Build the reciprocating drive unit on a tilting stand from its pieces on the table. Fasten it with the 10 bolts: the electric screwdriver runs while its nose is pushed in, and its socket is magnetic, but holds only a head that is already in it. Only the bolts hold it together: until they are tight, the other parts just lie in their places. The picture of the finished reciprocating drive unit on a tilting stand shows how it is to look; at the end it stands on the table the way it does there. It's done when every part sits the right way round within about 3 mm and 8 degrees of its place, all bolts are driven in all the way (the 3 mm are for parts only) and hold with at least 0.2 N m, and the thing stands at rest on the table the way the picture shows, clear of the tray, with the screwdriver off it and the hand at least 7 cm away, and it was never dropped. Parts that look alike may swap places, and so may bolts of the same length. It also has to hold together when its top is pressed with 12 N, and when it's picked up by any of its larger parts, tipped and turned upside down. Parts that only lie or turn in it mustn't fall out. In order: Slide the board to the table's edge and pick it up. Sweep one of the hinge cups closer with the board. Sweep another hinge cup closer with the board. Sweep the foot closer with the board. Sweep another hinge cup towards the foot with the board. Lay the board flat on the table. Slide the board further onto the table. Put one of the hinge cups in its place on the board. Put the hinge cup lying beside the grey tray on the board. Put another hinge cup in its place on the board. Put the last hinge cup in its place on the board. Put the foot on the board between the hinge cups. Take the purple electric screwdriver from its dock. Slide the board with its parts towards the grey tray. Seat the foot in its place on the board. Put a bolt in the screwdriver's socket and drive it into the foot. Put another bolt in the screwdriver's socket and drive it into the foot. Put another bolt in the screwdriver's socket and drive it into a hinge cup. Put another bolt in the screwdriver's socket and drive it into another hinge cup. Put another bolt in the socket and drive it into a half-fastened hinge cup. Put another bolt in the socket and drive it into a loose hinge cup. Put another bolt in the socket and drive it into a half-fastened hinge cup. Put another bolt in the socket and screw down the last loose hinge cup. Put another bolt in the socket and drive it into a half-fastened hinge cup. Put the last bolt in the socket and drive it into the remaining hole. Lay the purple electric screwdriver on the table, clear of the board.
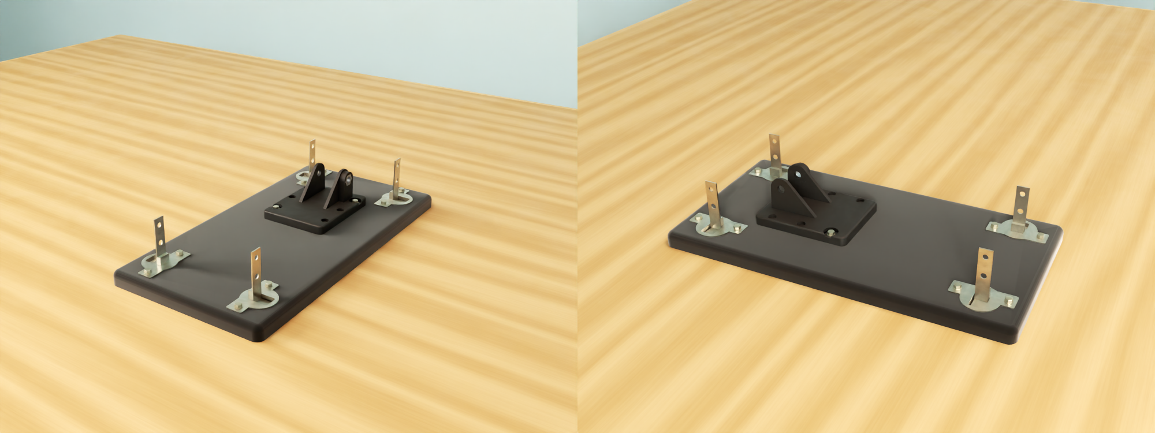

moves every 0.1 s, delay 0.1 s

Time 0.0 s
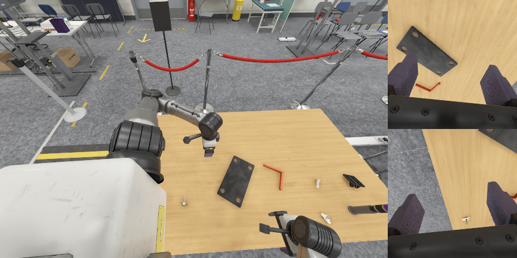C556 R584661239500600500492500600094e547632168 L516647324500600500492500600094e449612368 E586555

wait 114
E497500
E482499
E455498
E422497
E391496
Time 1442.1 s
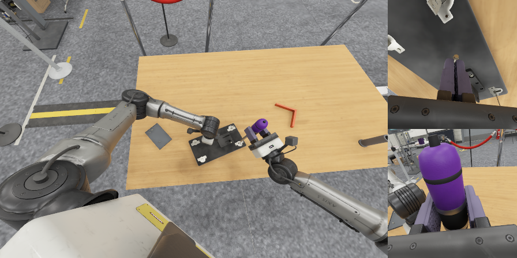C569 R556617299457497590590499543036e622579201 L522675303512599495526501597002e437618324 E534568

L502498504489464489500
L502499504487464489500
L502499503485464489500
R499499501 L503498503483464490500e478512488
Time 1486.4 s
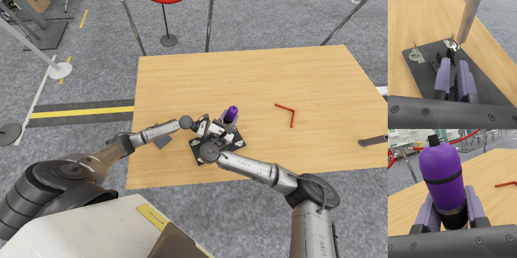C569 R536621314552497586586499448036e587615241 L531670311595523477477500403011e413652288 E534568

hold
hold
hold
hold
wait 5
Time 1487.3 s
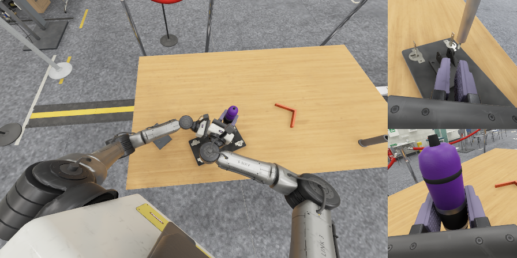C569 R536621314552497586586499448036e587615241 L531670311595523477477500403011e413652288 E534568

hold
hold
hold
hold
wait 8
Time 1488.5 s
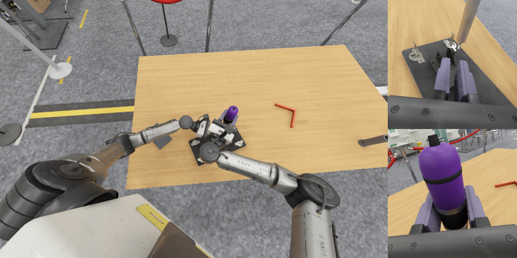C569 R536621314552497586586499448036e587615241 L531670311595523477477500403011e413652288 E534568

hold
hold
hold
hold
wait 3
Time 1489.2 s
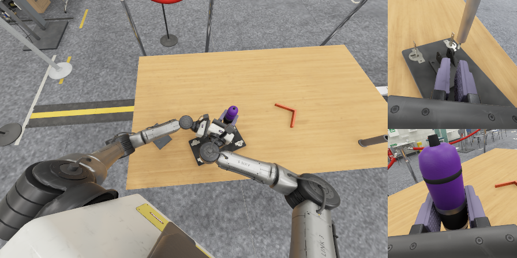C569 R536621314552497586586499448036e587615241 L531670311595523477477500403011e413652288 E534568

hold
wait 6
R500499501
R503501503500499500500 L497500501
R507504507500497500500 L493501502
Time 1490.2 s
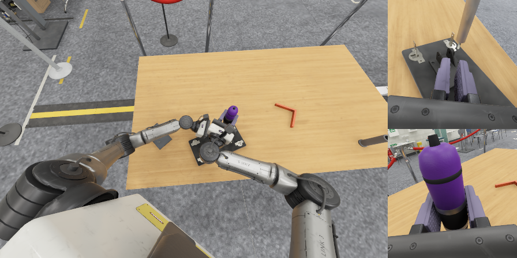C569 R536621315552497586586499448036e587615241 L531670311595523477477500403011e413652288 E534568

R515510513500494500500 L491502503501504502500
R521514518500491500500 L493502504502509504500
R526516521500490500500 L499502506504517506500
R528518522500489500500 L505504507505524509500
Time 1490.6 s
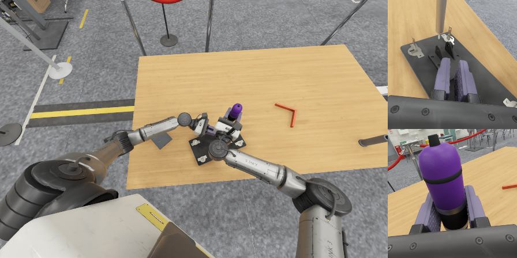C569 R546624320542497591591499458036e595609234 L530667311589530465463501407011e416646293 E534568

R525520519500490500500e514492490 L510505507506527510500
R520522515500493500500 L512507506506527509500
R511522508500496500500 L509512504504522507500
R504524502 L505518502503515505500
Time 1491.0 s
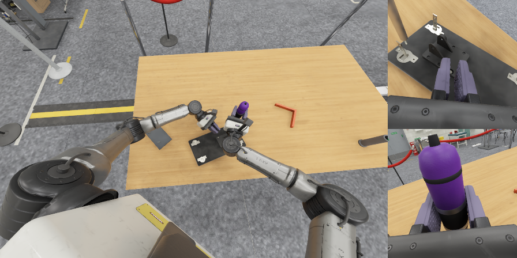C569 R555633327532497595595499468036e598609231 L534671314566543438431501428011e432639305 E534568

R500523499 L501522500502508503500
R499520500 L501522499
R500513501 L501517500500500501500
R500508501 L501512500
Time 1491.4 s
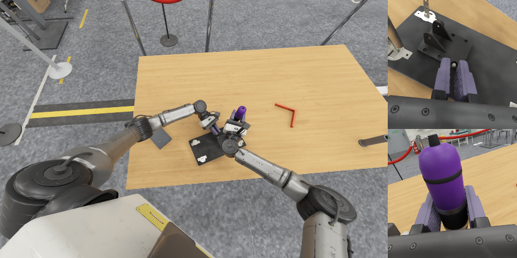C569 R555641327532497595595499468036e596612230 L535679313560546434426500433011e438639305 E534568

L500508501
L500506500
L501503500
L501504499
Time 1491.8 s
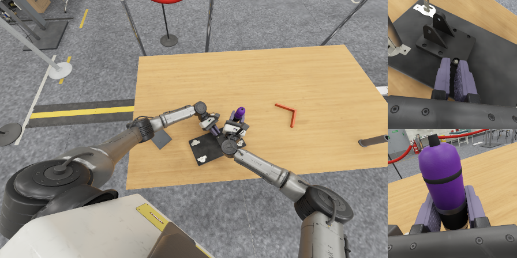C569 R555643327532497595595499468036e595614230 L535681314560546434426500433011e439640304 E534568

hold
hold
hold
hold
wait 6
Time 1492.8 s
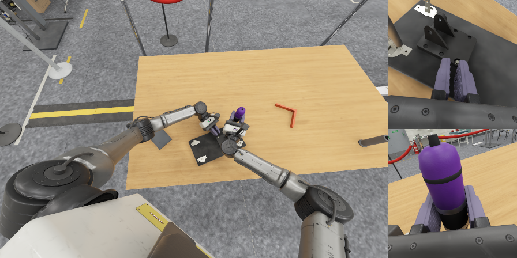C569 R555643327532497595595499468036e595613230 L535681314560546434426500433011e440640304 E534568

hold
hold
hold
hold
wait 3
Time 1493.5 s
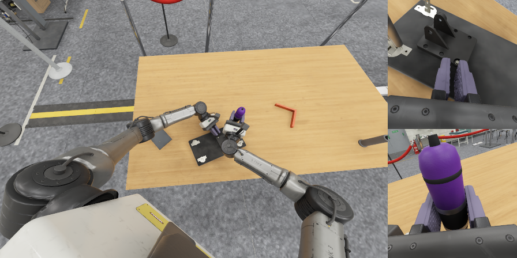C569 R555643327532497595595499468036e595613230 L535681314560546434426500433011e440640304 E534568

hold
hold
hold
hold
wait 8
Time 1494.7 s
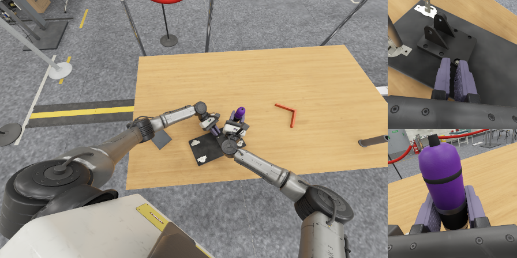C569 R555643327532497595595499468036e595613230 L535681314560546434426500433011e440640304 E534568

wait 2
R499500499
R499502498
R499504497
R499504497
R499503498
R500502499
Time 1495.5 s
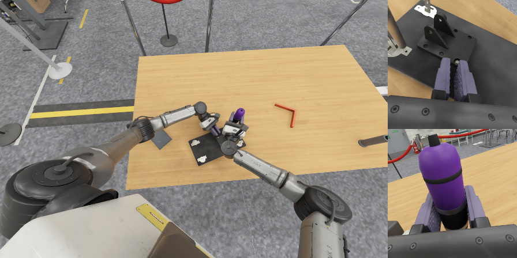C569 R554644326532497595595499468036e595615229 L535681314560546434426500433011e440640304 E534568

R500502499
R500502499
R500503500
R500503500
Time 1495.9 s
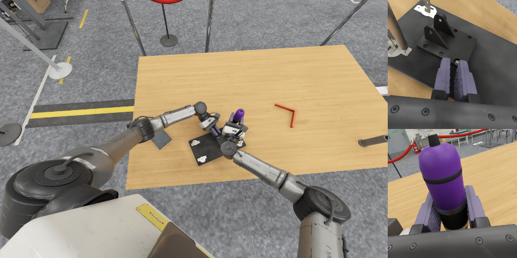C569 R554645326532497595595499468036e595615229 L535681314560546434426500433011e440640304 E534568

R500499499 L500500499500500500500
hold
hold
hold
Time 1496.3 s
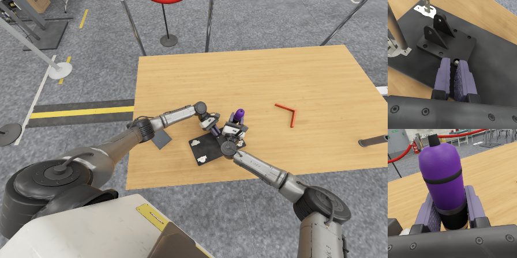C569 R554645326532497595595499468036e595615229 L535681313560545434426500433011e440640304 E534568

L500500501
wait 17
R500499501
hold
R501499502
hold
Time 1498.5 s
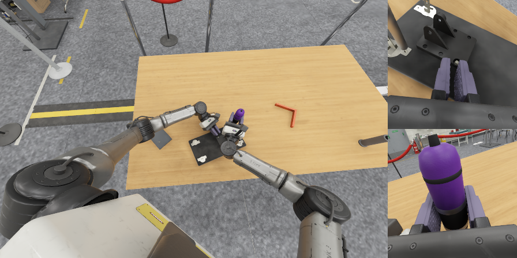C569 R554645326532497595595499468036e595615229 L535681314560546434426500433011e440640304 E534568

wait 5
R500500500
R500501500
hold
R500501501
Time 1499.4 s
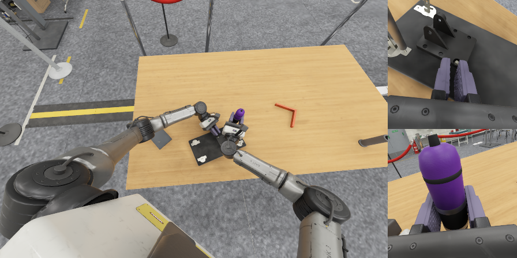C569 R555645326532497595595499468036e595615229 L535681314560546434426500433011e440640304 E534568

R500501500
R500501500
hold
hold
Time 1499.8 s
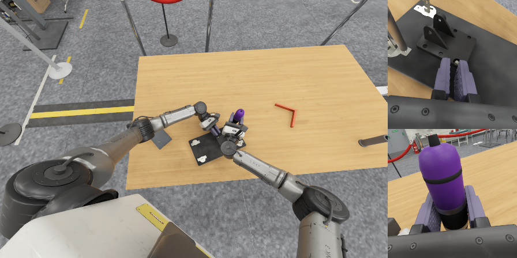C569 R555646326532497595595499468036e594615229 L535681314560546434426500433011e440640304 E534568

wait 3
R500501500
R500503500
R500505500
R500505501
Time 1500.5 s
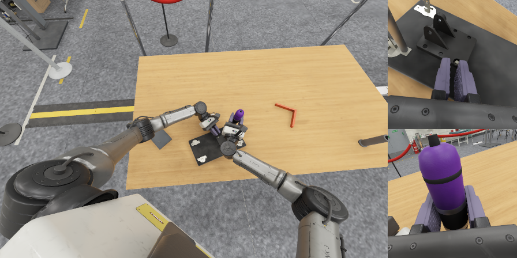C569 R555647326532497595595499468036e594616229 L535681314560546434426500433011e440640304 E534568

R500506500
R500504500
hold
hold
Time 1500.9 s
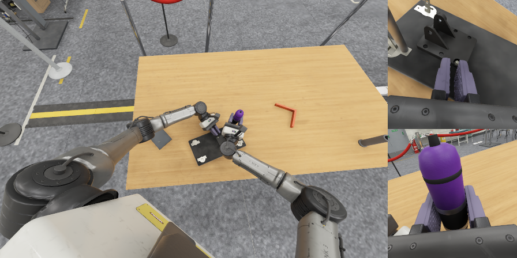C569 R555648326532497595595499468036e594616229 L535681314560546434426500433011e440640304 E534568

R500503500
hold
R500504499
hold
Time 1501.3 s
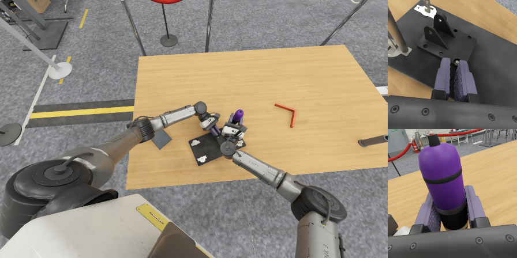C569 R555648326532497595595499468036e594616229 L535681314560546434426500433011e440640304 E534568

R500503500
R500503500
hold
R500504500
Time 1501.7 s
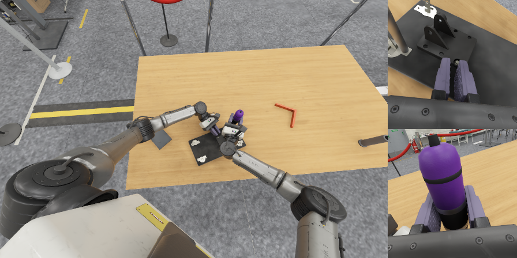C569 R555648326532497595595499468036e594616229 L535681314560546434426500433011e440640304 E534568

hold
hold
hold
hold
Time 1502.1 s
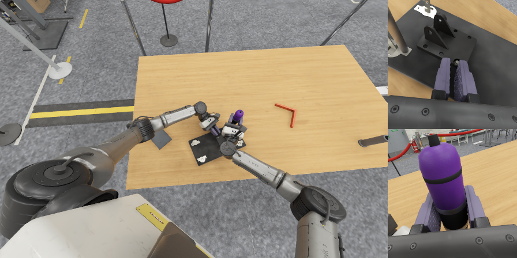C569 R555648326532497595595499468036e593616229 L535681314560546434426500433011e440640304 E534568

hold
R500504500
hold
hold
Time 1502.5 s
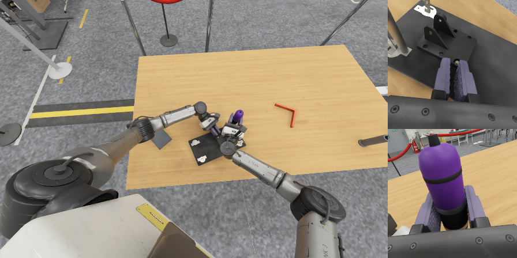C569 R555648326532497595595499468036e593617229 L535681314560546434426500433011e440640304 E534568

hold
hold
hold
R500504499
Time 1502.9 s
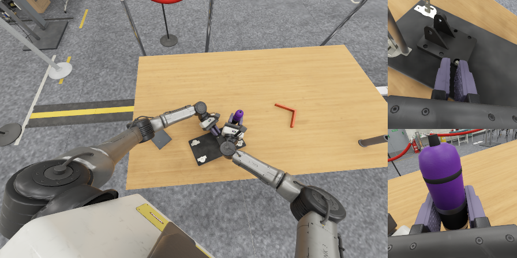C569 R555648326532497595595499468036e593617229 L535681314560546434426500433011e440640304 E534568

hold
hold
hold
hold
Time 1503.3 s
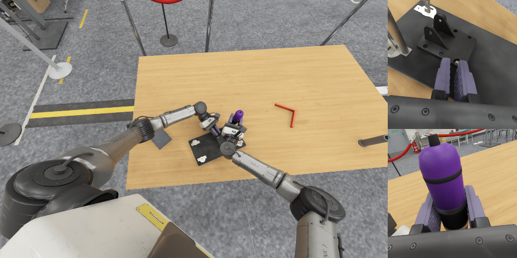C569 R555648326532497595595499468036e593617229 L535681314560546434426500433011e440640304 E534568

hold
R500504500
hold
hold
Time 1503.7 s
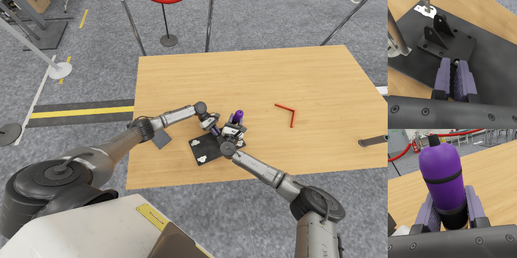C569 R555649326532497595595499468036e593617229 L535681314560546434426500433011e440640304 E534568

R500504499
hold
hold
hold
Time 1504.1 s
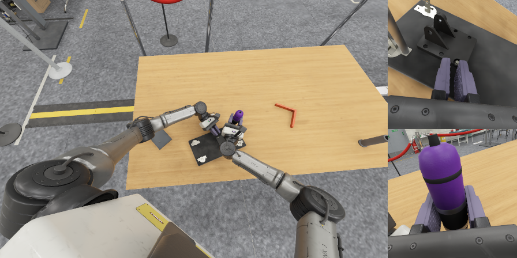C569 R554649326531497595595499469036e593617229 L535681314560546434426500433011e440640304 E534568

hold
hold
hold
hold
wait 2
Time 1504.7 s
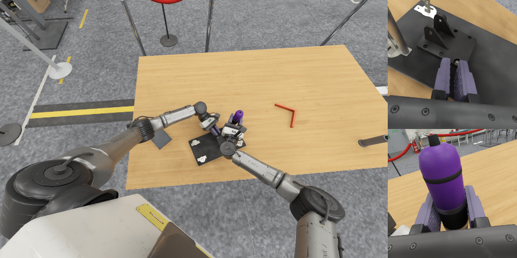C569 R555649326532497595595499468036e593617229 L535681314560546434426500433011e440640304 E534568

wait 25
L500502499
hold
L499503499
hold
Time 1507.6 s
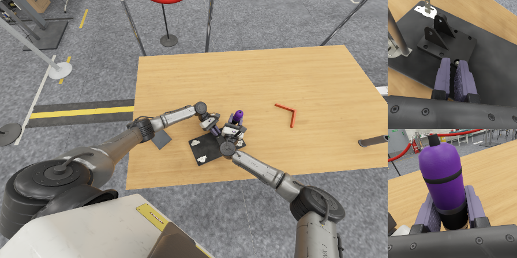C569 R555649326532497595595499468036e593617229 L535681314560545434426500433011e440640304 E534568

hold
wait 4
R500502499
R500500499
R500499499 L499504499
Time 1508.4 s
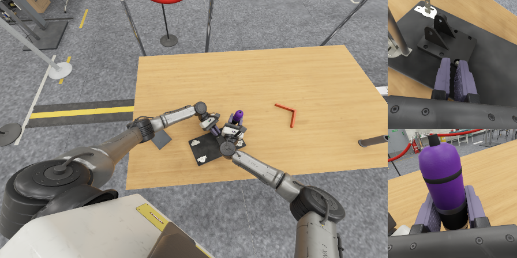C569 R555649326532497595595499468036e593617229 L535681314560545434426500433011e440640304 E534568

R500498499
R500497499
R500495500
R500493500
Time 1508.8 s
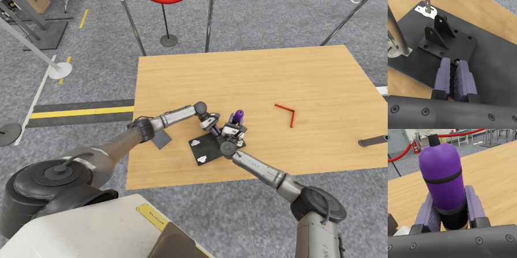C569 R555648326532497595595499468036e594616229 L535681314560545434426500433011e440640304 E534568

R500492500
R500492500
R499492500
R500495500
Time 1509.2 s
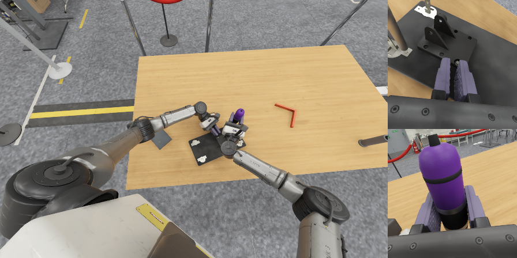C569 R555645326532497595595499468036e595615229 L535681314560545434426500433011e440640304 E534568

hold
hold
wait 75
R500496500
R500491500
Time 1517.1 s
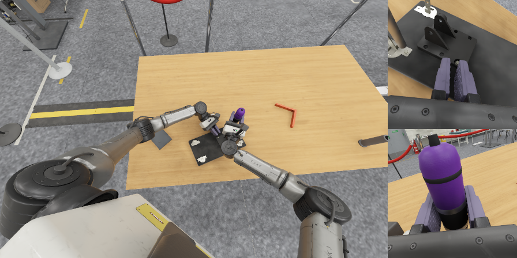C569 R555643326532497595595499468036e595615229 L535681314560545434426500433011e440640304 E534568

R500483500
R500477500
R500476500
R500480500e507487502
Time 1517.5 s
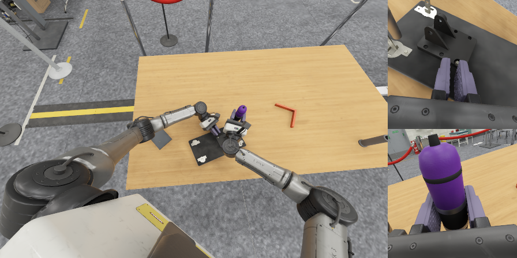C569 R554637326532497595595499468036e597612229 L535681314560545434426500433011e440640304 E534568

R500487499
R500493499
L499503499
R500499500500499500500
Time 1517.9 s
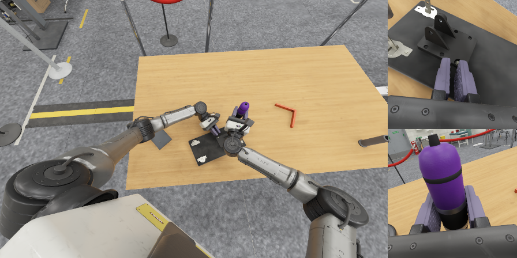C569 R555631326532497595595499468036e599609230 L535681314560545434426500433011e440640304 E534568

R498499501500498500500 L499500499
R495497503500496500500 L499496499500500501503
R489494506500492500500 L500487499500500500503
R484491510500487500500 L499479501500500500503
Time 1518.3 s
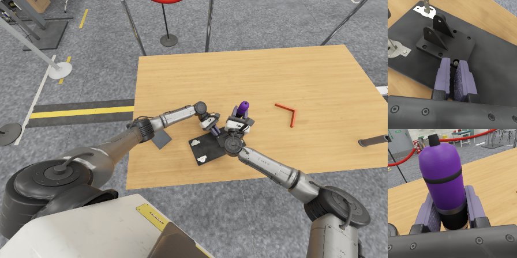C569 R554631327529497596596499471036e599608230 L535681313560545434426499433011e439640304 E534568

R480488513500483500500 L493475503501500502503
R477487514500481500500 L485474504501499504503
R474486515500480500500 L474478506501498507496
R474487514500479500500e501484509 L463483508502498509500
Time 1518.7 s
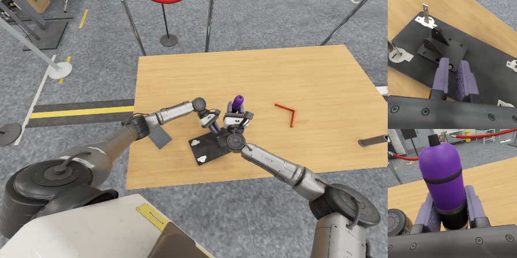C569 R545626332506497600600499494036e600603232 L532671314559548435427498432014e433638307 E534568

R475487513500479500500 L455486511503498511500
R476486513500480500500 L453486512503498513506
R477486513500481500500 L451487510503498514500
R480489511500483500500 L451489509503497514500
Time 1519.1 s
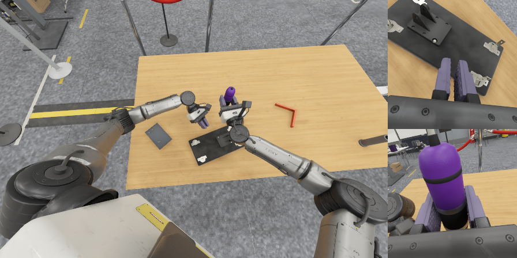C569 R533619338472497596596499528036e599597237 L512663319551561440431488429010e412628313 E534568

R485492508500488500500 L449491508503496515500
R491496504500492500500 L449492507504495516500
R496498502 L448494506505494518500
R499499501 L449496505506494518500
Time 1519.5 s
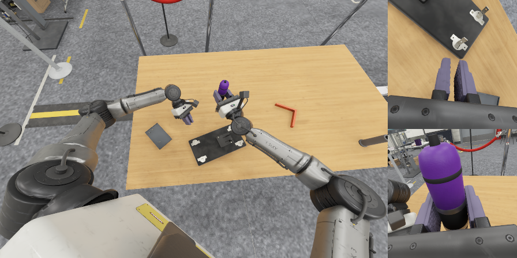C569 R527617341457497590590499543036e598598238 L490659322539576448440478423010e395617314 E534568

L449499503508493519500
L449503499509492520500
L450506494510490521500
L453509488512488523500
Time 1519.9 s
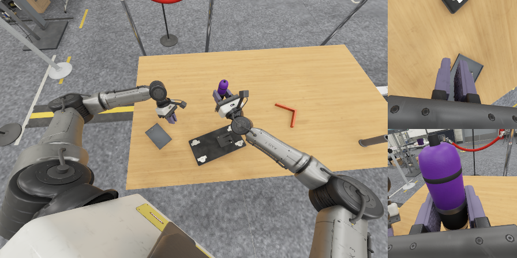C569 R527617341457497590590499543036e598598238 L467659322520590462458473414010e380605312 E534568

L458515482514487523500
L465519477516487522500
L477518479513490517500
L488514484509493511500
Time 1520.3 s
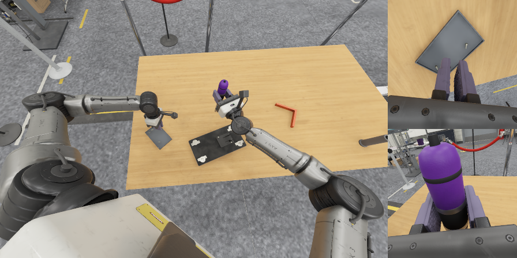C569 R527617341457497590590499543036e598598238 L451666314495599484483483403010e374601308 E534568

L494513487507495509500e503518491
Re500497501 L495513487507495508500e502536478
L494516486507495508500e501548465
L492521484507494508500e502550459
